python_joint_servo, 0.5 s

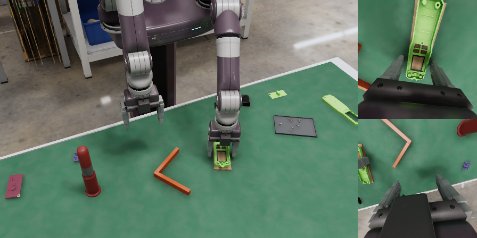R joints 10 29 24 103 0 23 0, 422 -249 917, 0 1 -100, -18 -98 -1, 94. L joints -24 74 12 50 0 43 -3, 540 -25 788, 0 0 -100, 46 89 0, 70. Torso joints 745. Base. Camera 1168 -498 1682, -64 32 -69, 44 90 1
right.servo_j([0.166, 0.503, 0.424, 1.804, 0.003, 0.410, 0.000])
right.gripper.move(0.094)
left.servo_j([-0.421, 1.297, 0.217, 0.871, -0.006, 0.757, -0.054])
left.gripper.move(0.070)
torso.move(0.745)
base.move(0.000, 0.000, 0.000)

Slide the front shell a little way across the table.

left.servo_j([-0.422, 1.309, 0.214, 0.861, -0.006, 0.757, -0.052])
